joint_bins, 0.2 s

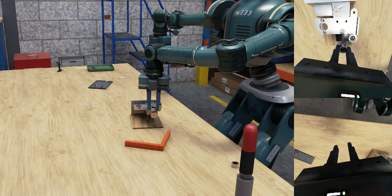R joints 70 73 -65 130 -91 98 -143, 339 -285 943, 0 0 -100, -32 95 0, 30. L joints 78 20 -88 84 -101 86 -53, 492 55 843, 0 -1 -100, -90 45 -1, 21. Torso joints 364. Base. Camera 911 1180 1267, -31 -90 -31, -95 33 1

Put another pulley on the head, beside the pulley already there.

128 128 128 128 128 128 128 69 128 128 128 127 128 128 127 0 128 128 128 128
